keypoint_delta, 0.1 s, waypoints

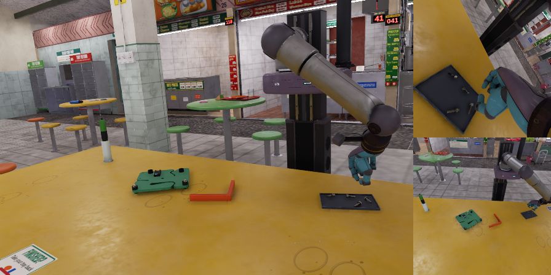R 419 376 892, 8 100 0, 1 0 100, 7, tips 18 31 106, 18 63 108, 6 44 74, -10 40 66, -22 39 60. Base. Camera 421, -2 22 98, 100 8 0

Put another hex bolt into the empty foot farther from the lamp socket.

R498503498499500500502500500t500500501i500500500m500500500r500501499l500500500 B500500500
